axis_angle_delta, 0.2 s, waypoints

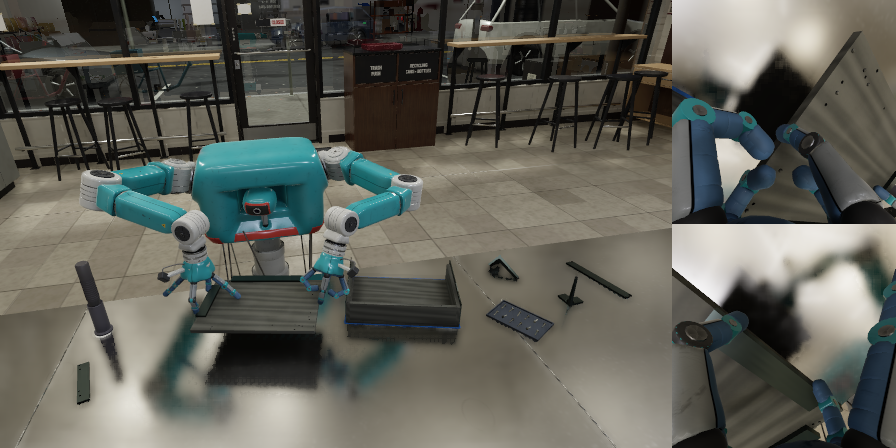R 490 -185 107, -1 -3 -100, -97 24 0, 82, tips 0 -47 123, 96 0 108, 0 48 123, -97 0 108. L 567 122 108, 28 -34 -90, 90 -23 37, 6, tips 0 0 123, 19 0 91, 0 -19 91, -19 0 91. Base. Camera 1491 4 793, -88 16 -45, 19 98 -3

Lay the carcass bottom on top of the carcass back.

right position: -1.4 2.6 1.5; rotation: 0.71 -0.38 -0.60 1.7; gripper: 8.4; thumb: 0.0 -0.2 0.0; index: 0.0 0.0 0.0; middle: 0.0 -0.1 0.0; ring: 0.0 0.0 0.0
left position: -1.8 0.2 1.2; rotation: -0.63 0.03 -0.77 2.5; gripper: 0.8; thumb: 0.0 0.2 0.1; index: 0.0 0.0 0.0; middle: 0.0 0.0 -0.1; ring: 0.0 0.0 0.0
base: 0.0 0.0 0.0
